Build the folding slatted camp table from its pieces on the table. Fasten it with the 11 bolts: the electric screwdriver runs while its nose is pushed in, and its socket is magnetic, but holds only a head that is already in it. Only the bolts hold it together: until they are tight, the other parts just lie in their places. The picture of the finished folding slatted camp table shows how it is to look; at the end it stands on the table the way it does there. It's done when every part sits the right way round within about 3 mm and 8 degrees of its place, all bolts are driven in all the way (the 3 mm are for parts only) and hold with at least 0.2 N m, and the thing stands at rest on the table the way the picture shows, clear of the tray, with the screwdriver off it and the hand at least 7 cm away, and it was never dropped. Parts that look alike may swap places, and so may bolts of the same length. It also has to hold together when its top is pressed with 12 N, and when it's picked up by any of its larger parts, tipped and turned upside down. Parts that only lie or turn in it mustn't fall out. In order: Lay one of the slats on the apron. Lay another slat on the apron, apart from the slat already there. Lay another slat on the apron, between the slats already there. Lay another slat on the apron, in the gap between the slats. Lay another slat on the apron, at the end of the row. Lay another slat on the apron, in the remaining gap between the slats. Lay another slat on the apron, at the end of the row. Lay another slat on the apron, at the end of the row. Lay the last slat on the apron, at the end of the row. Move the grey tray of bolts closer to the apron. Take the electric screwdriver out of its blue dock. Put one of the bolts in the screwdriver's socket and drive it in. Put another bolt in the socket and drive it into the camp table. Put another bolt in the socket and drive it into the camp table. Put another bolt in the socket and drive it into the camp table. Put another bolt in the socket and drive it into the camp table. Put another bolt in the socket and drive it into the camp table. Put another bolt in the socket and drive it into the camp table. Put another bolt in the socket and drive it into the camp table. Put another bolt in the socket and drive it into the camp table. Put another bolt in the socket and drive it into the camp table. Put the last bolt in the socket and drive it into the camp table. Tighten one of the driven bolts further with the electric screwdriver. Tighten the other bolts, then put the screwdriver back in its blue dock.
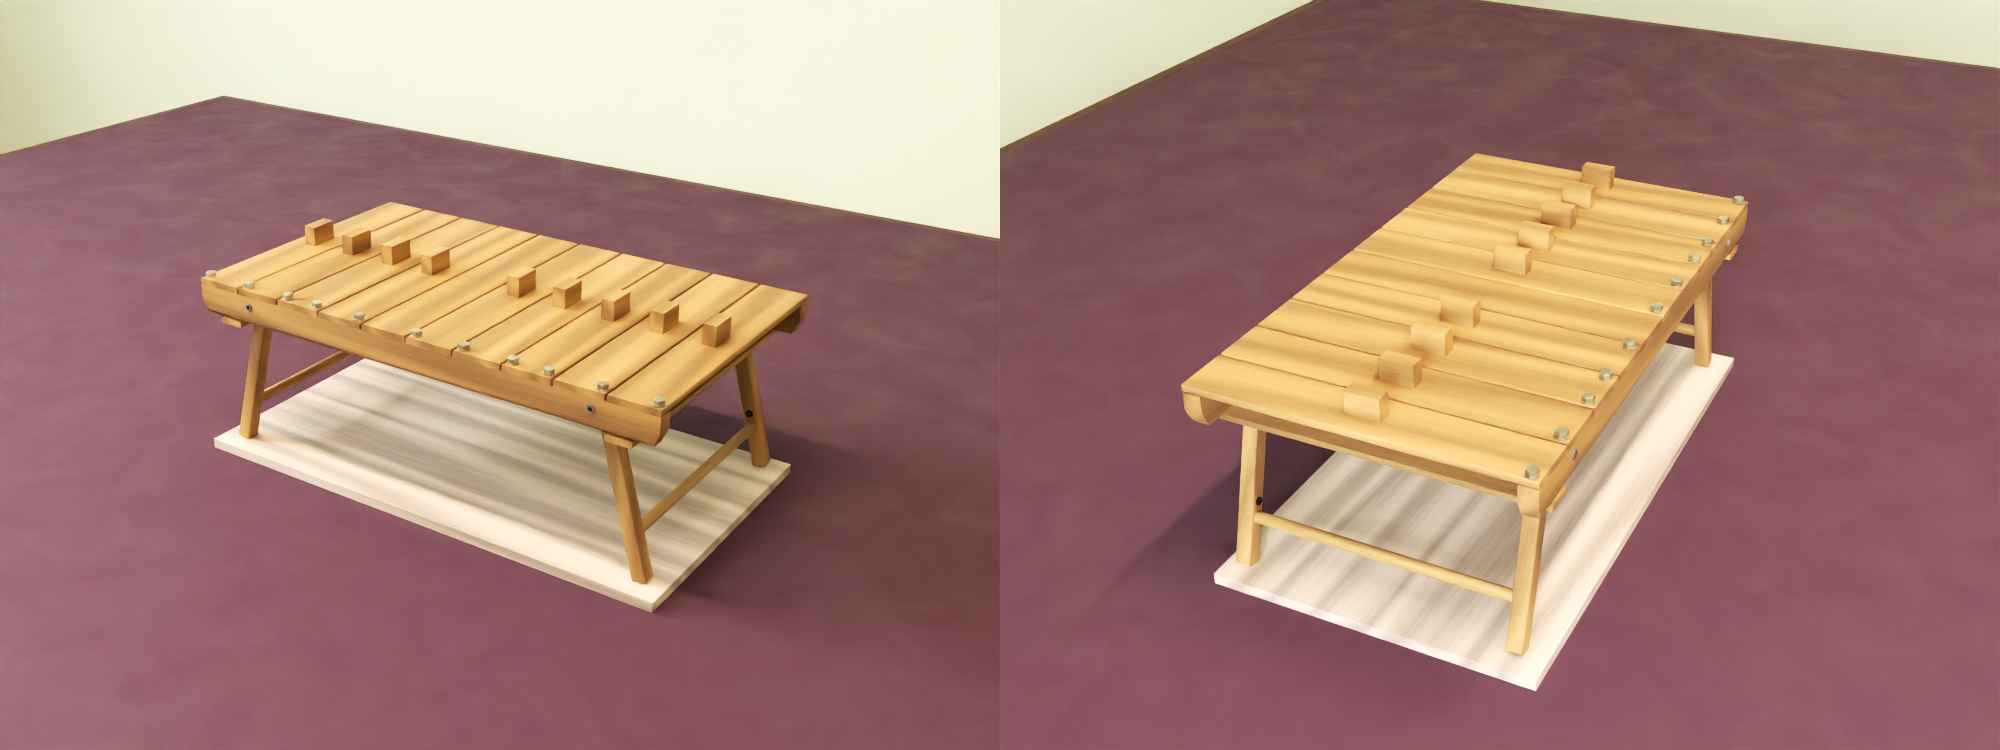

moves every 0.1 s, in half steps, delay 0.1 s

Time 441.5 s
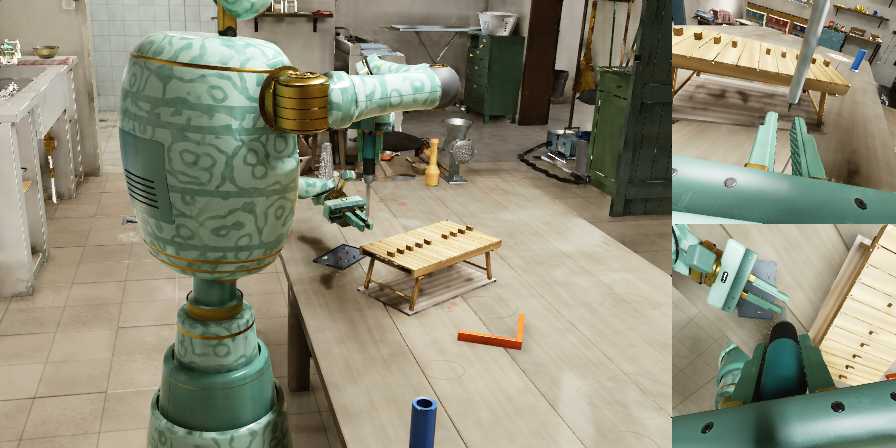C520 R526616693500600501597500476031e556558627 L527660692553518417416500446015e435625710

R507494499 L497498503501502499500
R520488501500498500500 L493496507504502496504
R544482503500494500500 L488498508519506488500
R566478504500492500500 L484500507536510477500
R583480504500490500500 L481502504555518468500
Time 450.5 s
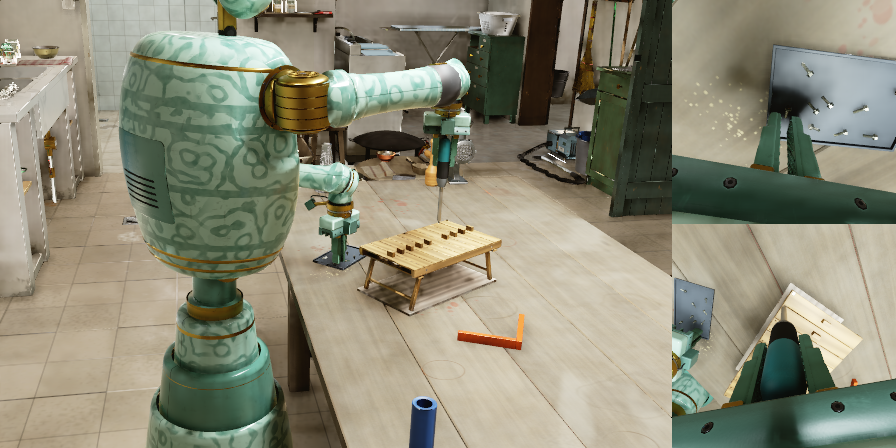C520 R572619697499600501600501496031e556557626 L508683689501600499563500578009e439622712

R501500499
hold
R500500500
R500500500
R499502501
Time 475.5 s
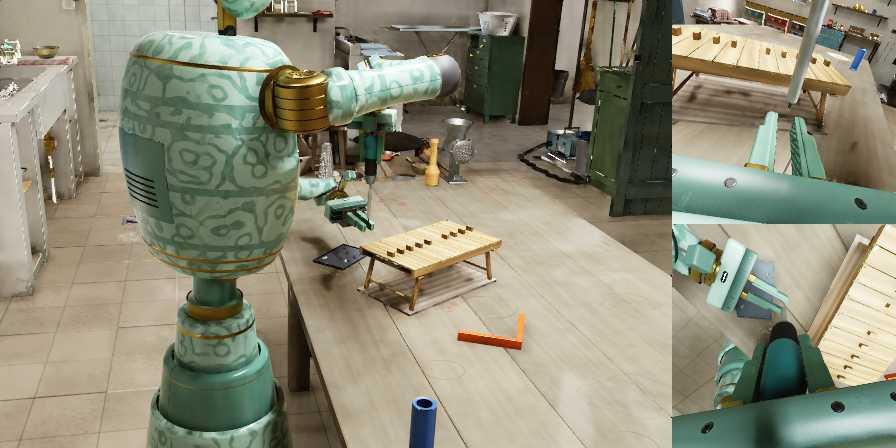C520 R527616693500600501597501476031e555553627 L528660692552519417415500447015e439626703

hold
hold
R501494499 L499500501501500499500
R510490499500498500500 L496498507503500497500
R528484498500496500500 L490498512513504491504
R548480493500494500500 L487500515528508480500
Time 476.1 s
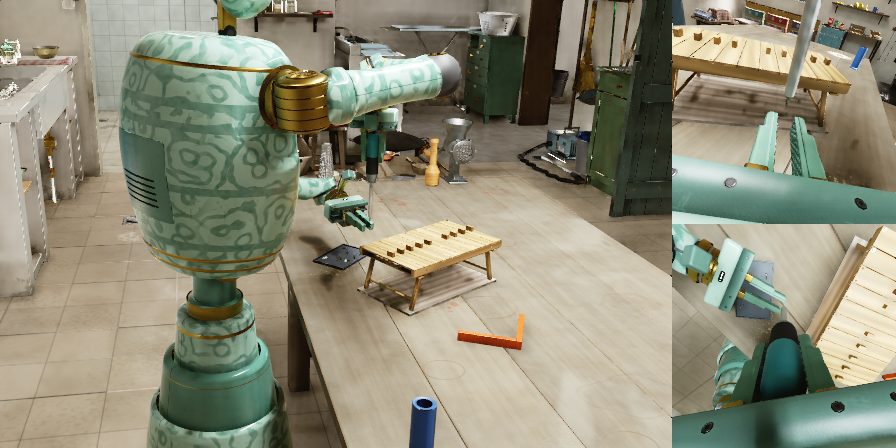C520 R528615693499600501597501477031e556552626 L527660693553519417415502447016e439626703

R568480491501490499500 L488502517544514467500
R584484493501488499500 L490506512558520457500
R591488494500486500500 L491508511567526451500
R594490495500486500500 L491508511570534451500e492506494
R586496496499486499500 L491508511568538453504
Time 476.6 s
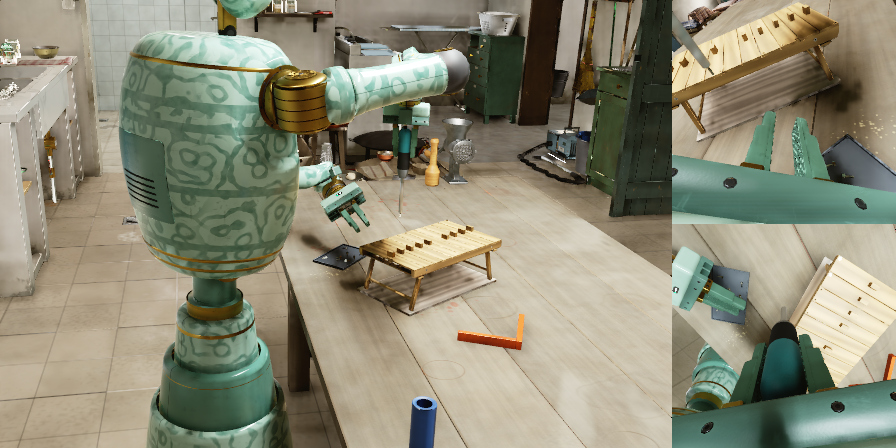C520 R552611692499600501599501489031e559549619 L524662697548545425420557484019e435628704

R579502494500488497500 L491510511565542455500
R562504494501492499500 L490510512564548457500
R541504494500494500500 L488510511564554460500
R521502496 L488510511562556464500
L488510514561562465500
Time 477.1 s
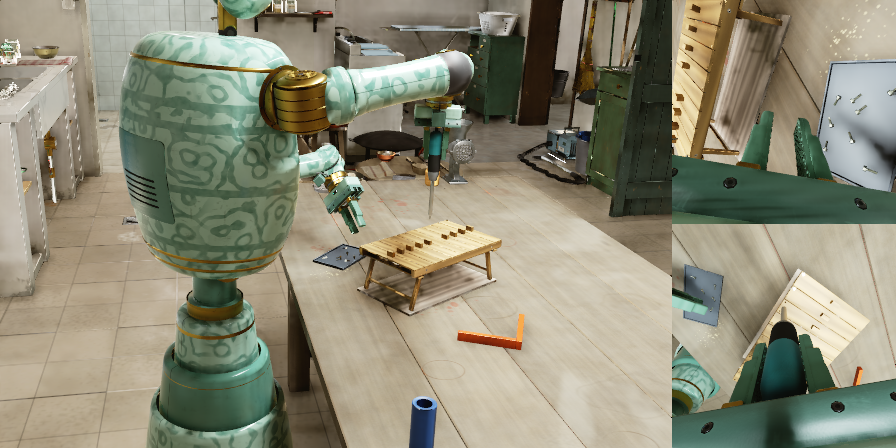C520 R566613691499600501600501496031e559550619 L521664699539568438451572549023e434628704

L488510514558566468504e505494506
L488510514555568473500
L488510514553572478500
L488510514550574480500
L490506515549576485500
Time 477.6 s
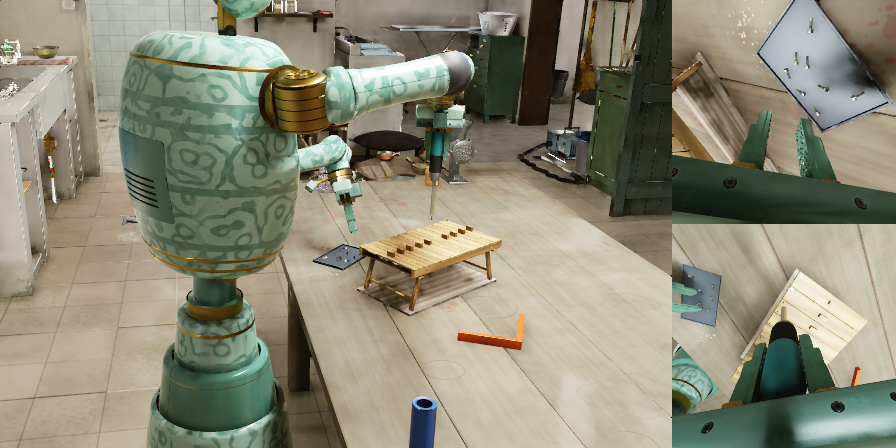C520 R567613691499600501600501496031e559550619 L518668703526587459514539591027e435627707

L487508515547580489500e512490510
R500496500 L487506515544582494505
L487506512538582500500
L487506515535580503500
L488508514532574505500
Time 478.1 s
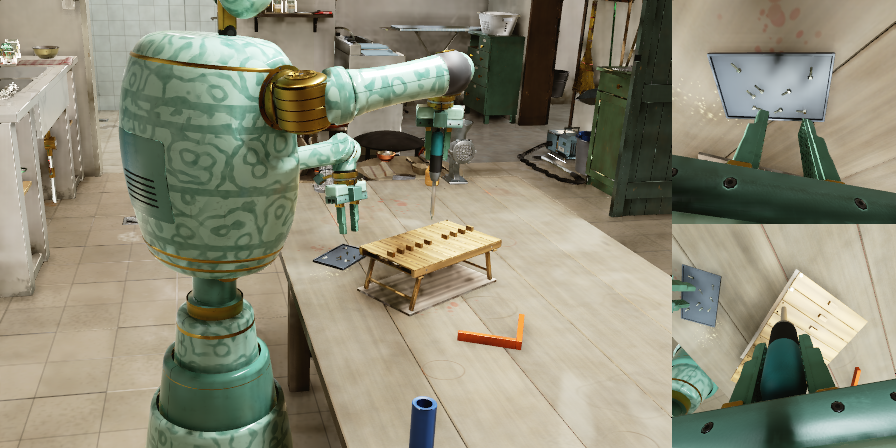C520 R567613691499600501600501496031e559550619 L514670708508599486582502557032e438623711

L490506512525562506500
L494502508515542505500
L496502504508522503503
L497500500504508502500
L499500499501502501495
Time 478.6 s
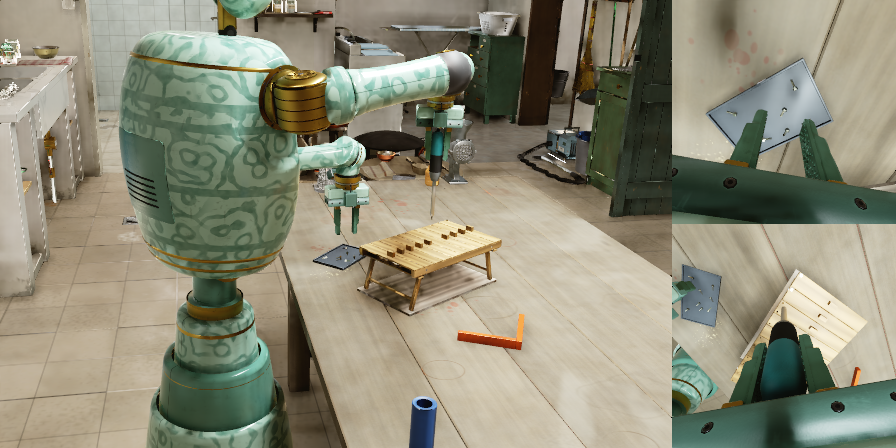C520 R567613691499600501600501496031e559550619 L512671711501600499597500525035e440621713

hold
hold
hold
hold
hold
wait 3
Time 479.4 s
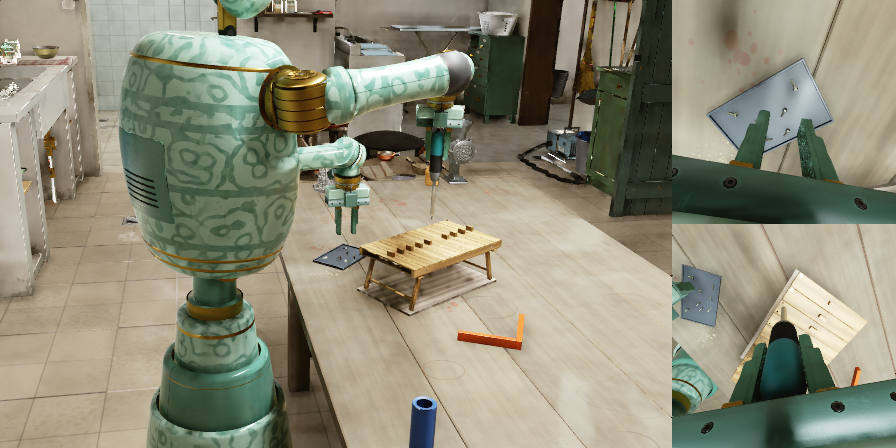C520 R567613691499600501600501496031e559550619 L512672711500600499597500525030e440621712

hold
hold
hold
hold
hold
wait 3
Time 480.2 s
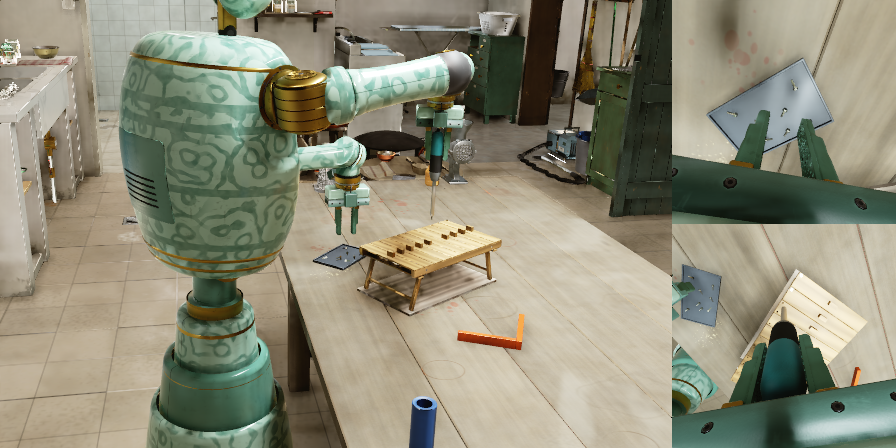C520 R567613691499600501600501496031e559550619 L512672711500600499597500525030e440621712

hold
hold
hold
hold
hold
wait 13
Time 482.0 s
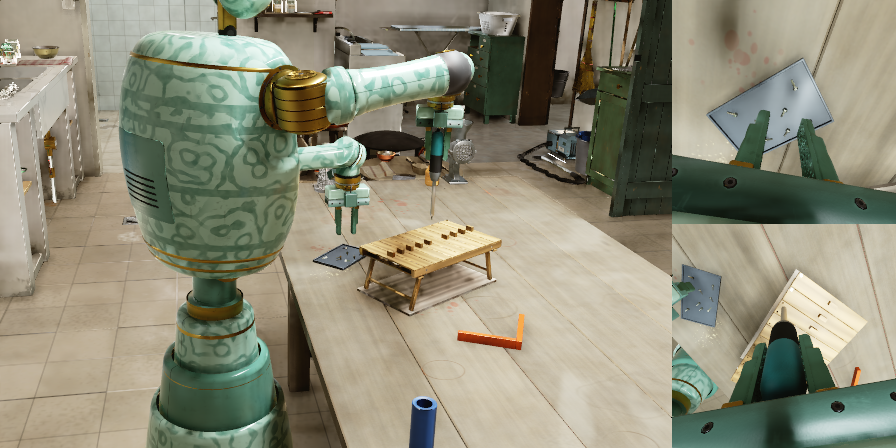C520 R567613691499600501600501496031e559550619 L512672711500600499597500525030e440621712

hold
hold
hold
hold
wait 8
L499500499500502500495
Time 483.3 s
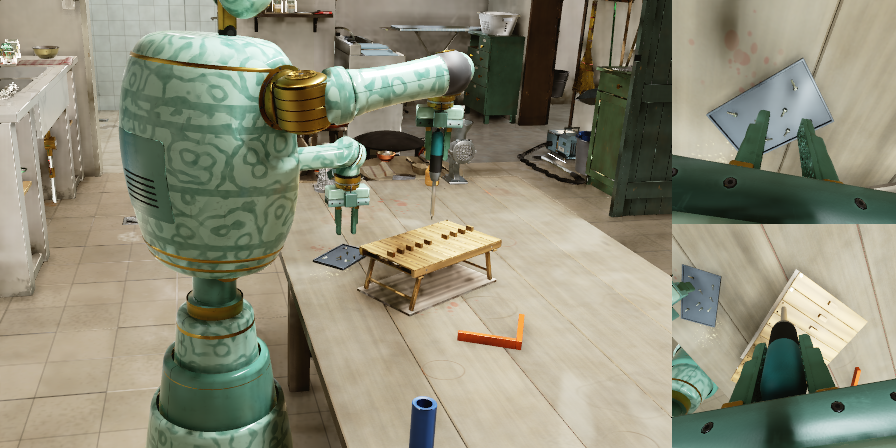C520 R567613691499600501600501496031e559550619 L512672711500600499597500525030e440621712

R497500500 L502506493500508500500
R496502501 L503516489500516500495
R496508501 L505530482500522500500
R497510503 L504538477500524500495
R499510501501500499500 L502538482500518497500
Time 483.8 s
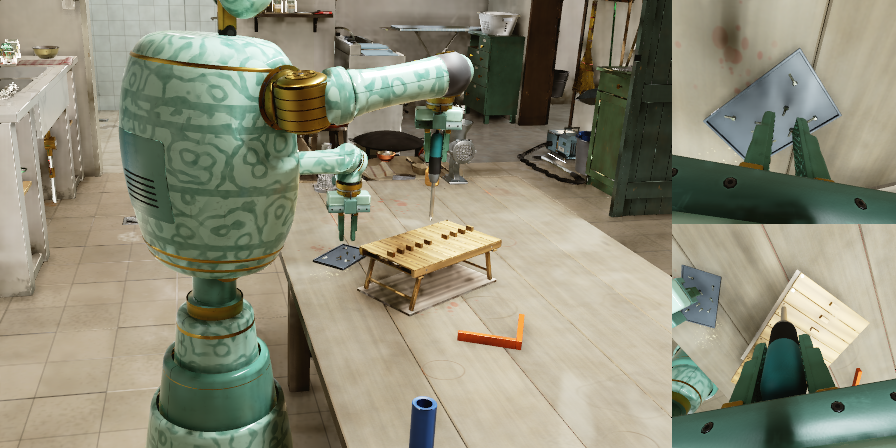C520 R566615691499600501600501496031e559551619 L513677708499600499599501512015e441621711

R497508500 L500534489500510497495
R497506500 L500524494
L500512497
L499504499500500500500
L499500499
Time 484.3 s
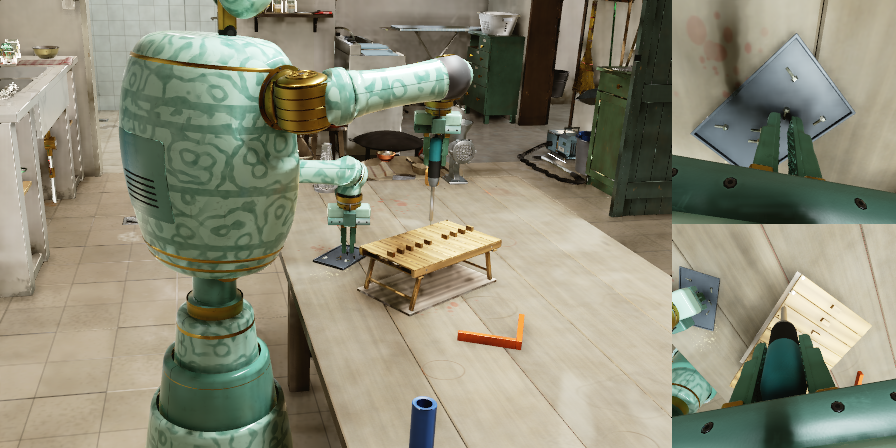C520 R566617692500600501600500496031e559552619 L514683706500600499600500505010e442622709

hold
L500498500500500500503
L500498500500500500503
L499498499500500500503
L499500499500500500503
R499498499 L499500499500500500503
R500502500 L500498500500500500503
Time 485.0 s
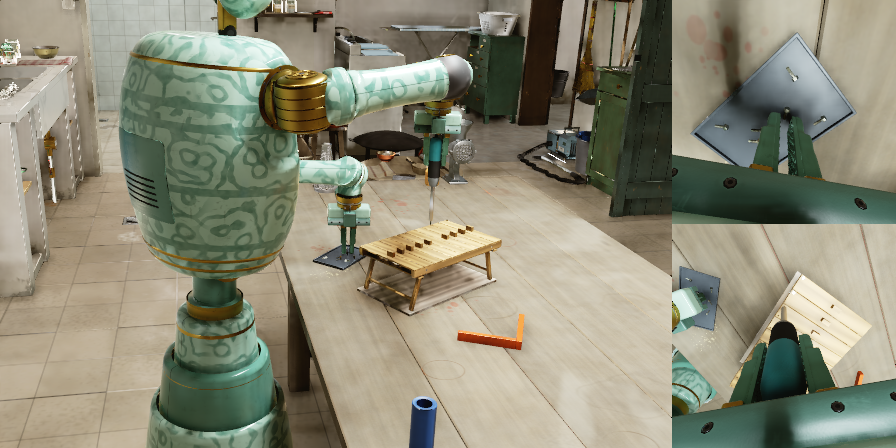C520 R566617692500600501600500496031e559552619 L514683706500600499600500505011e442622709

R500504500 L500498500500500500497
R500502500
R499500501
R499500501
R497500500
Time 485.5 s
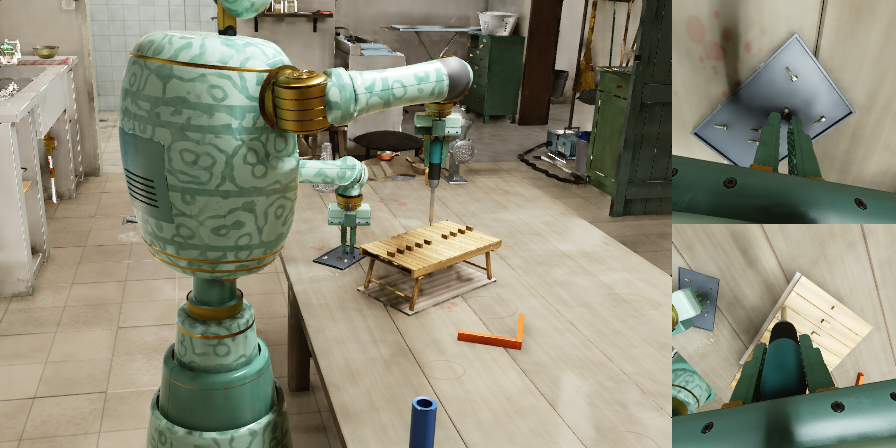C520 R566618692500600501600500496031e559553620 L514683706500600499600500505010e442622709

R497500497
R499500496 L497500500500500500503
R500500497 L497498500500500500503
R500500497 L499498499500500500497
R501500499
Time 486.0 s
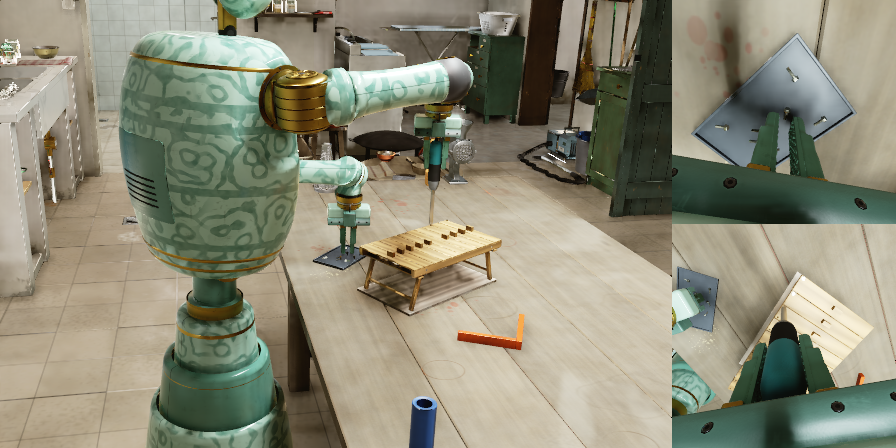C520 R566619692500600502600500496031e559553619 L514683706500600499600500505009e442622709

R500500500
R500500500
R499502501
hold
R499500499 L500500500500500500503
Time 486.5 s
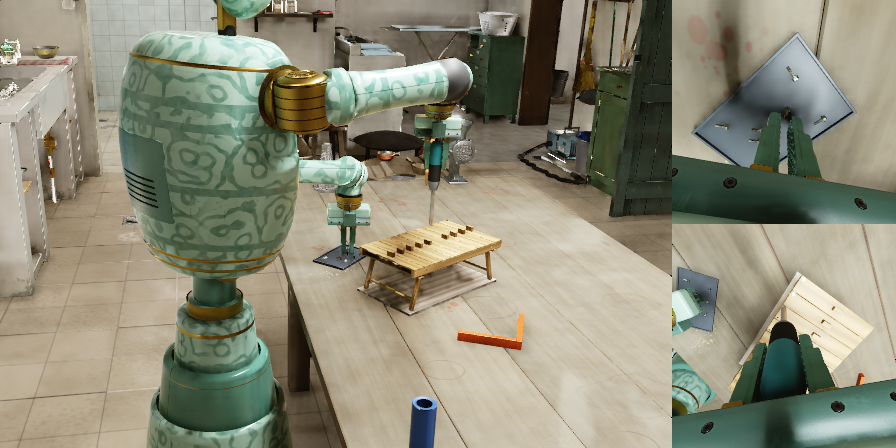C520 R566619692500600501600500496031e559554620 L514683706500600499600500505009e442622709

R499500499 L500500500500500500503
hold
L500498500500500500496
hold
hold
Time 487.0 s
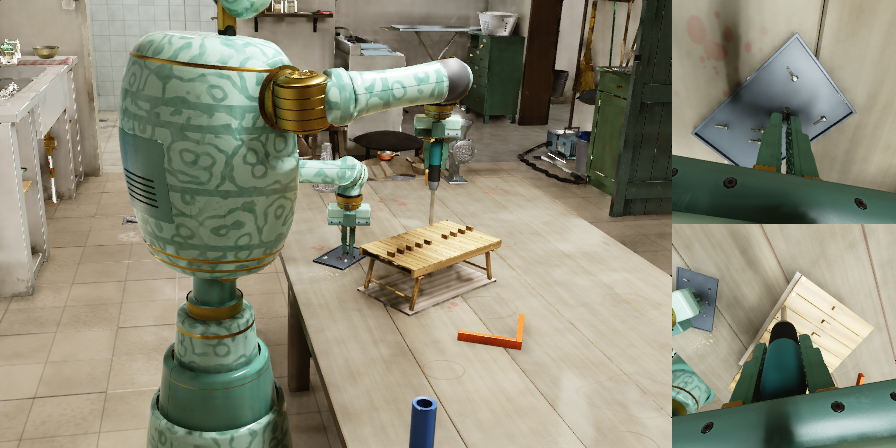C520 R566619692500600501600500496031e559554620 L514683706500600499600500505007e442622709

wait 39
R499502499
R499506499
R500508500
R500508500
R500508500
R499508499
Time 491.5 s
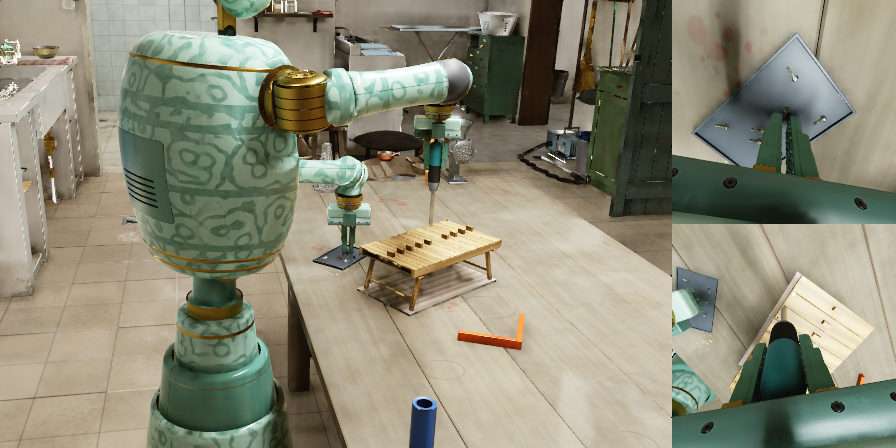C520 R566620692500600501600500496031e559554620 L514683706500600499600500505007e442622709

hold
hold
hold
hold
hold
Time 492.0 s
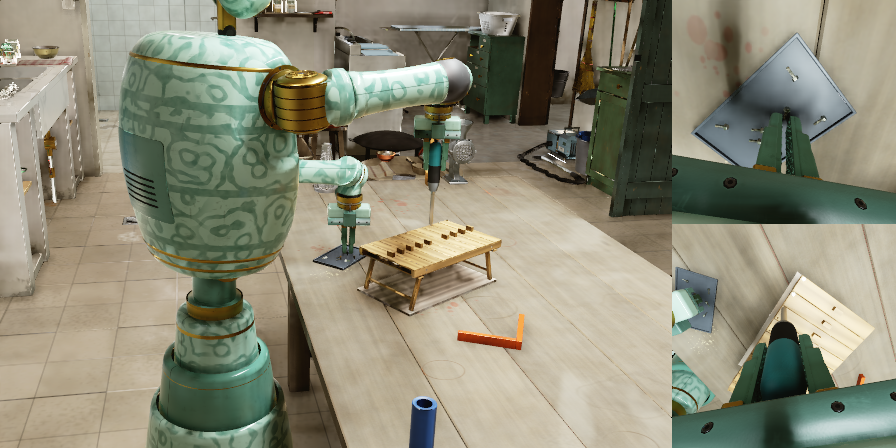C520 R566620692500600501600500496031e559554620 L514683706500600499600500505007e442622709

hold
R500508500
hold
L499500499
L500502497
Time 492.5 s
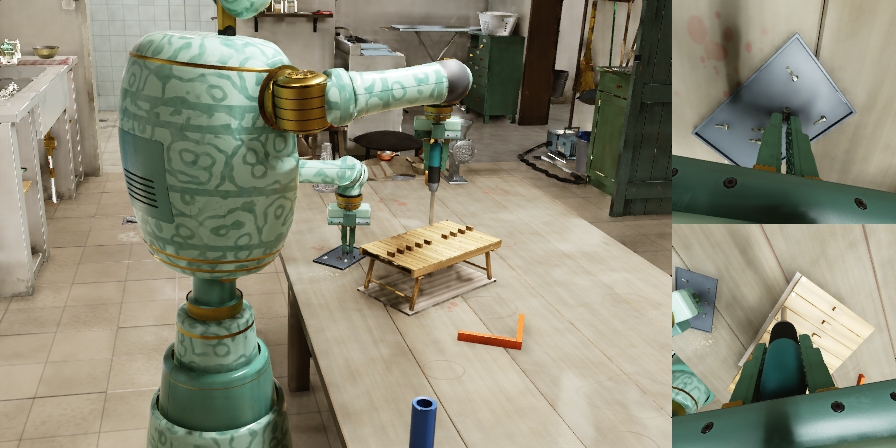C520 R566620692500600501600500496031e559554620 L514683706500600499600500505007e442622709

R499508499 L500506497
L500508497
L500510500
R500508500 L499510501
L499506501
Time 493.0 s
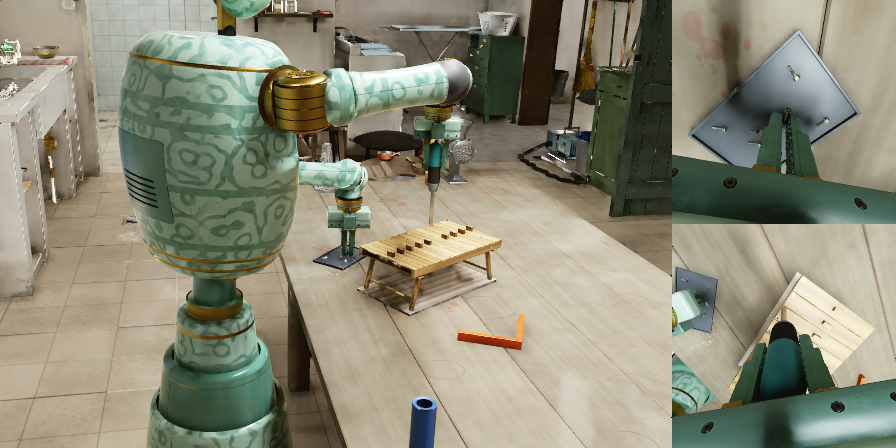C520 R566620692500600501600500496031e559554620 L514685705500600499600500505007e442622708

hold
hold
R500508500
hold
R499508499
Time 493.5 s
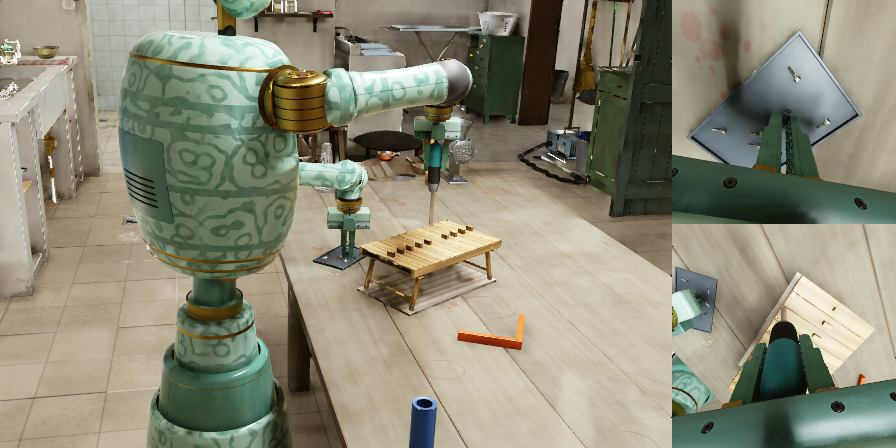C520 R566620692500600501600500496031e559554620 L514686705500600499600500505007e442622708

hold
L500502500500500500497
R500508500
hold
L500498500
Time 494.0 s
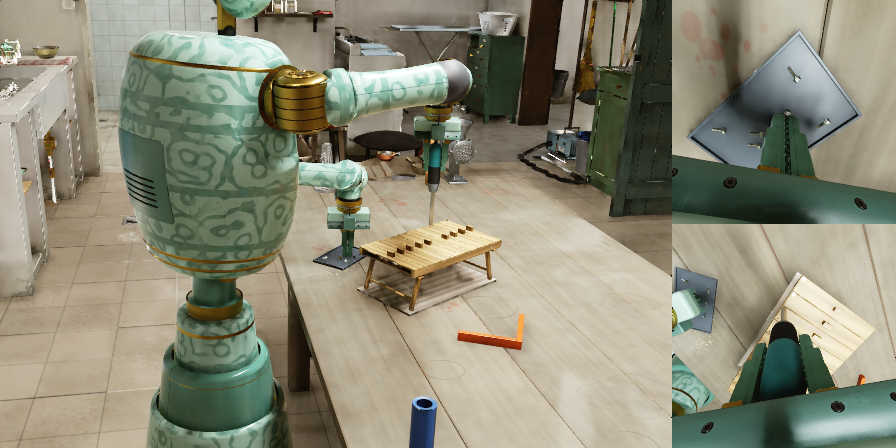C520 R566620692500600501600500496031e559554620 L514686705500600499600500505002e442622708

L501490499
R500508500 L504472493500502497500
L509452489500506494500
R499508499 L519438477499514490500
L532428461501524483500
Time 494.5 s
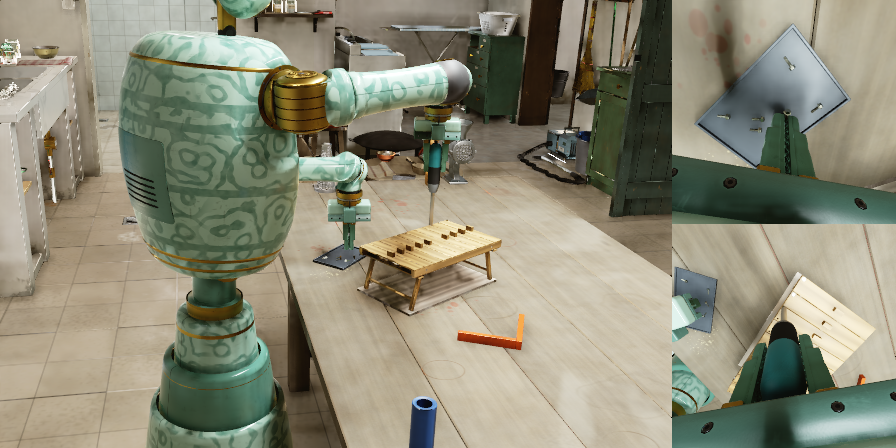C520 R566621692500600501600500496031e559555620 L515678703503600499600497502002e442622709

L543428443504534477500e513498491
R500508500 L549430432505540473500
L555436427505544470500
L558446427508544468500
R499508499 L559454426512544466500
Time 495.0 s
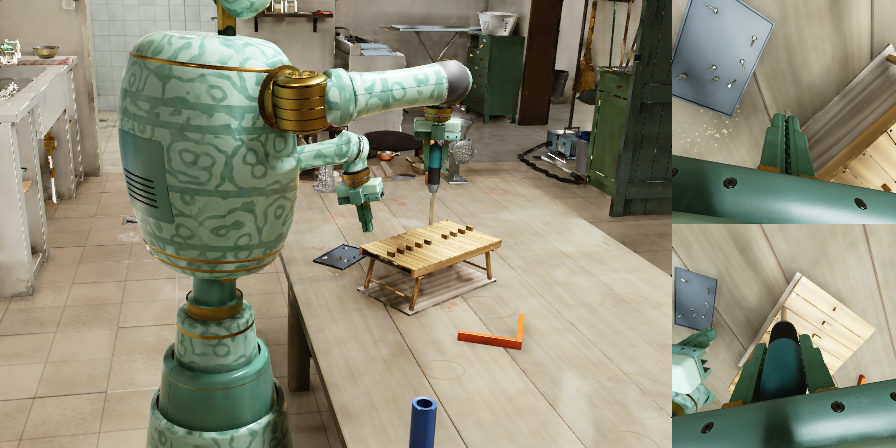C520 R566621692500600501600500496031e559555620 L528660687526597498591475468002e445621708

L558460421514546465500
L553470425515542467500
R500510500 L549484435517536468500
L538500450515528475500
L527510464509520483500
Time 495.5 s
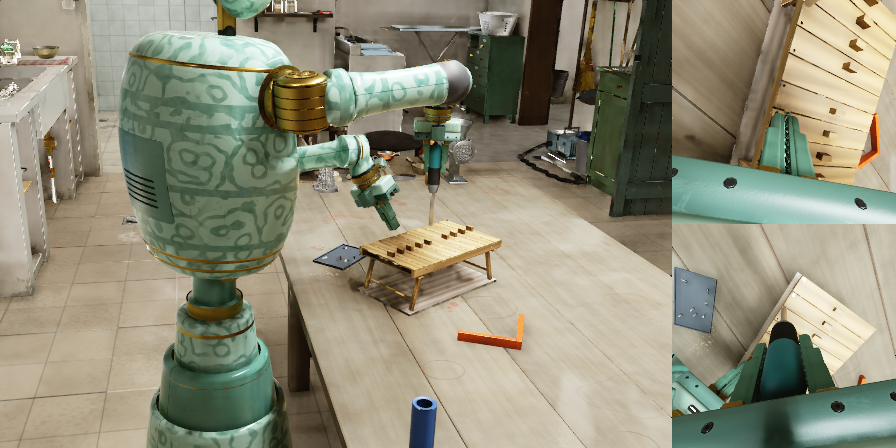C520 R566621692500600501600500496031e559555620 L543652669552586497562460433002e451619704

L515516481505510490500
L506518495502504496500
L500512500
L499508501
hold
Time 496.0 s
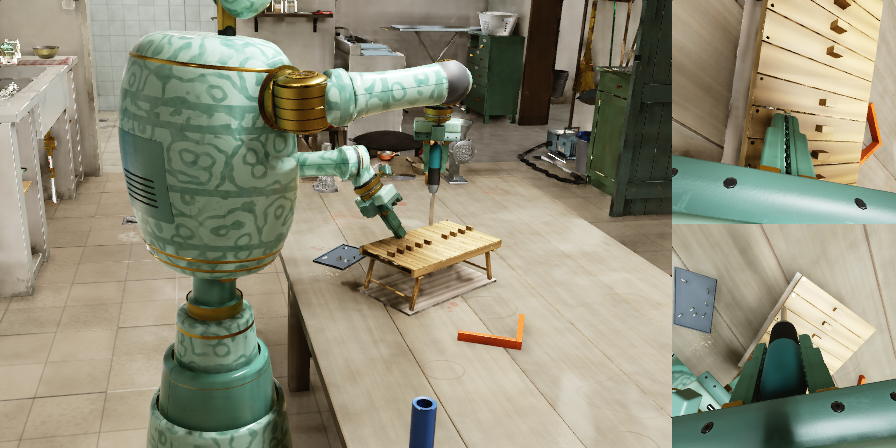C520 R566621692500600501600500496031e559555620 L546655665556582496555459427002e452619702

hold
hold
hold
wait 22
R500504500
R501502499
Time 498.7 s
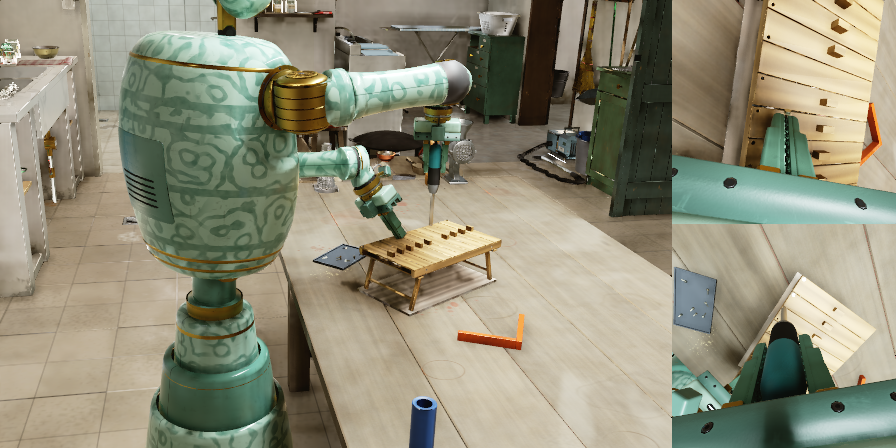C520 R566621692500600501600500496031e559555620 L546656665557582496555459427002e452619702

R501496499
R501488499
R500480500
R500470500
R497472500 L499498501
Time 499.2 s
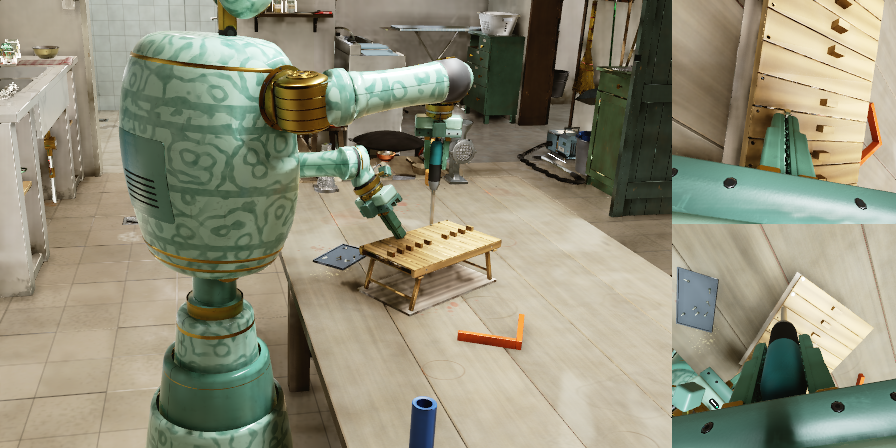C520 R567618692500600501600500496031e559553619 L546656665556582496555459427002e452619702

R497480500 L497494503
L494488508494494500500
L488484517486486500500
L484486524470472500500
L482490528455458501500e458528501
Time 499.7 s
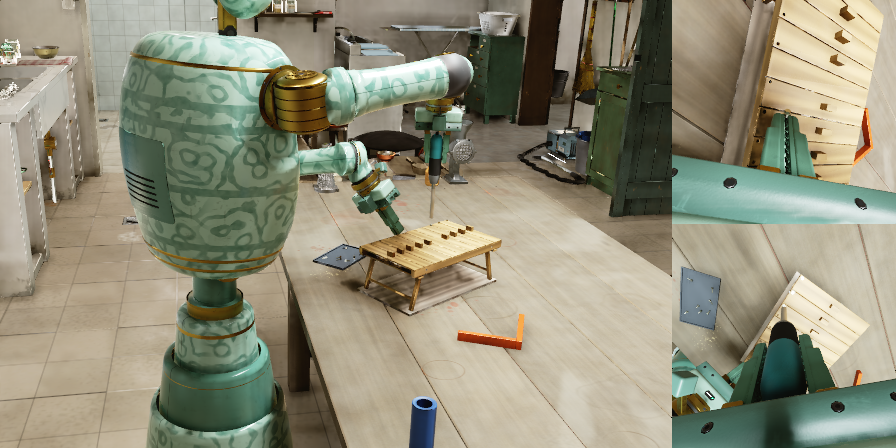C520 R566615692500600501600500496031e559551619 L544653668557582494560454435002e450619704

L483496529442448502500
L485500525433440505500
L487500521428436508500
L487500518426438512500
L488500517427440516500
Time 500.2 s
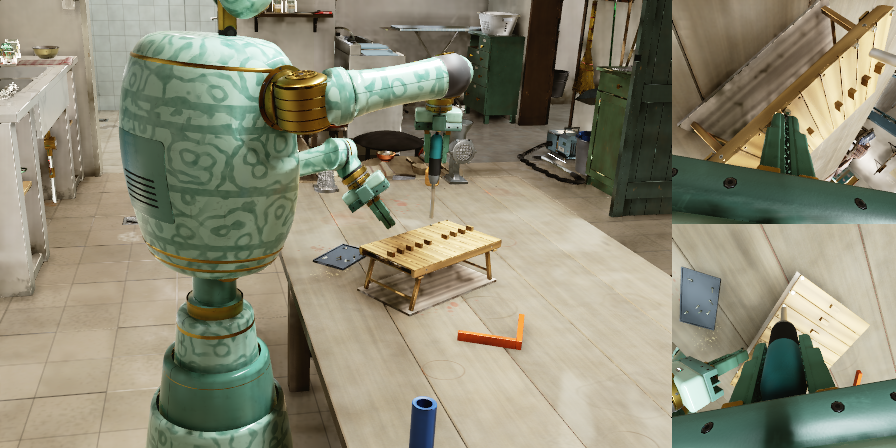C520 R566615692500600501600500496031e559551619 L540652674562576478578438507002e438627702

L490502515427442519500
L490502515424444522500e478518468
L490500518424444524500
L488498517425448529500
L487500515425450532500
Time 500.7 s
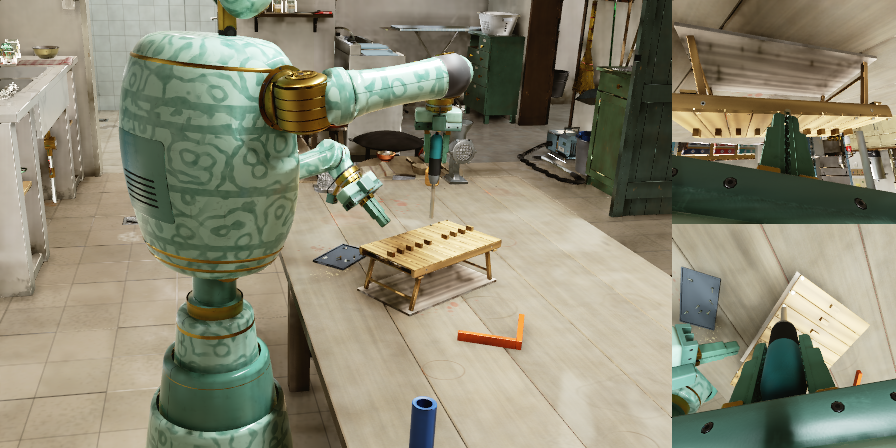C520 R566615692500600501600500496031e559551619 L537653678565566461562484577002e432632694

L487502515425450534500
L487500515427454539500e496504484
L488502514426456541500
L491502514425458543500
L490502512426460544500
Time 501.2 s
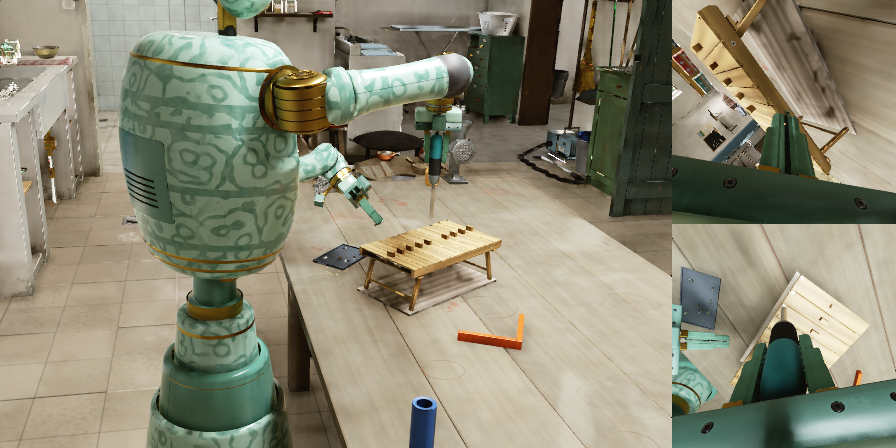C520 R566615692500600501600500496031e559551619 L534653682565555447516558580002e430634691

L488502514428462549500
R496494498 L488502514428466551500
R489490500500502500500 L488502514427468554500e507494513
R469484499500510500500 L490504515429472556500
R448480500500520500500 L490504512429474559500
